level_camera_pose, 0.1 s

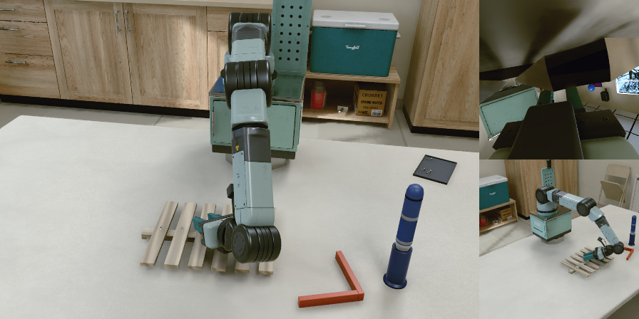R -71 630 867, -49 36 79, -86 -6 -50, 27. Camera 682, 1 47 88, 100 -1 0
R482658467451536579414494450027

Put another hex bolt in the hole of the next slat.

R489654471448539576416494446031
